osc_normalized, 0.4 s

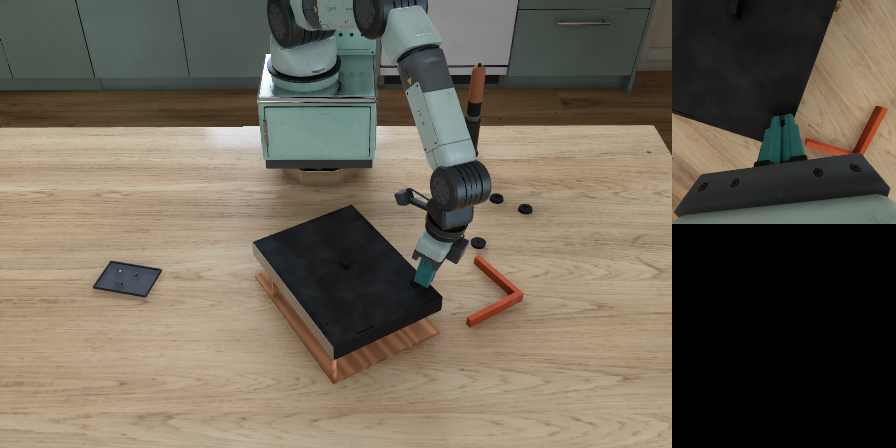R 514 203 119, -10 -17 -98, -87 50 0, 6. Camera 1460 63 1033, -77 -1 -64, -1 100 -1

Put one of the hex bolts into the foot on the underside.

[0.010, -0.006, 0.000, 0.000, 0.000, 0.000, 1.00]
